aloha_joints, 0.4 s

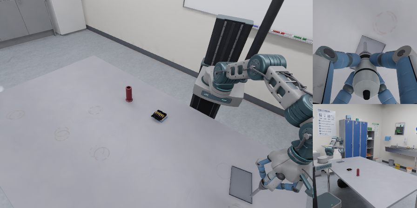R joints -18 -11 45 58 0 76 142, 655 294 191, 0 0 -100, -39 -92 0, 26, tips 0 -23 155, 24 0 154, 0 22 154, -23 0 154. Torso joints 573. Base. Camera 1090 -16 785, -70 -24 -67, -39 92 7
[-0.309, -0.199, 0.791, 1.014, 0.001, 1.332, 2.483, 0.16, 0.000, -0.023, 0.155, 0.024, 0.000, 0.154, 0.000, 0.022, 0.154, -0.023, 0.000, 0.154, 0.573, 0.000, 0.000, 0.000]

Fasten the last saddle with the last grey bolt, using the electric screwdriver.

[-0.246, -0.235, 0.604, 1.252, 0.002, 1.281, 2.455, 0.07, 0.001, -0.006, 0.146, -0.012, -0.004, 0.130, 0.003, -0.008, 0.134, 0.010, -0.004, 0.132, 0.574, 0.000, 0.000, 0.000]
